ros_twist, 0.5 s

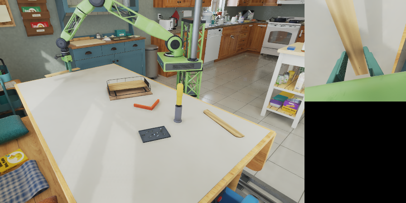R 990 -59 83, 0 -1 -100, 63 -78 1, 44. Base. Camera 453 1615 600, -11 -88 -47, -99 13 -1

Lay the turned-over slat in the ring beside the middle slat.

twist: {linear: {x: -0.002, y: 0.002, z: 0.097}, angular: {x: 0.00, y: 0.00, z: 0.00}}
gripper: {position: 0.034}
cmd_vel: {linear: {x: 0.000, y: 0.000}, angular: {z: 0.000}}
